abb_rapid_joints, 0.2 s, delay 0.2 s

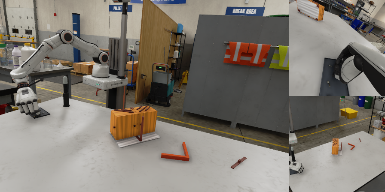R joints 6 59 78 -106 -68 93, 675 104 2, -19 18 -97, 40 91 9, 0, tips 25 56 155, 27 77 157, 9 62 105, -14 57 94, -30 55 85. Torso joints 532. Base. Camera 1133 1188 503, -81 -51 -30, -55 83 10
MoveAbsJ [6.5,58.9,78.1,-106.1,-67.8,92.7], vmax, fine, tool0;
g_MoveTo 0.0;
Set_thumb [24.6,55.6,155.1];
Set_index [26.5,76.7,157.4];
Set_middle [9.0,61.6,105.3];
Set_ring [-13.7,57.0,94.1];
Set_little [-30.2,55.2,84.7];
Set_torso [531.7];
Set_base [0.0,0.0,0.0];

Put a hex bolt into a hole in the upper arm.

MoveAbsJ [6.5,58.5,78.2,-106.1,-68.1,92.9], vmax, fine, tool0;
Set_thumb [24.7,55.6,153.6];
Set_index [26.3,76.1,155.9];
Set_middle [9.0,61.6,102.3];
Set_ring [-13.7,58.1,90.1];
Set_little [-30.2,56.2,81.7];
Set_base [0.0,-0.1,0.0];
